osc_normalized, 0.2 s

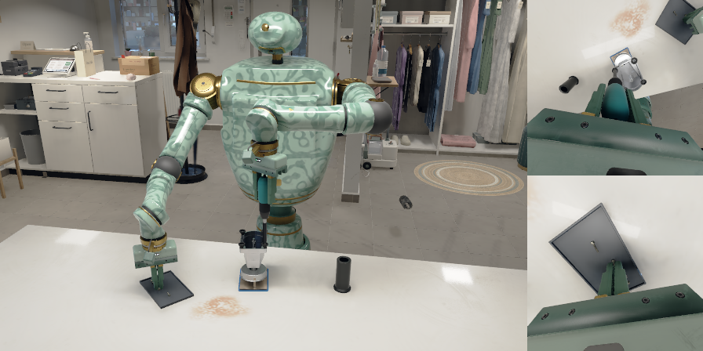R 555 -248 15, 0 0 -100, 48 -87 0, 2. L 482 37 270, 0 0 -100, -50 -87 0, 34. Base. Camera 1554 244 735, -92 -18 -35, -19 98 0

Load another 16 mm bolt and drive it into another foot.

[0.000, 0.000, 0.000, 0.000, 0.000, 0.000, 0.99, 0.000, 0.000, 0.000, 0.000, 0.000, 0.000, 0.56, 0.000, 0.000, 0.000]
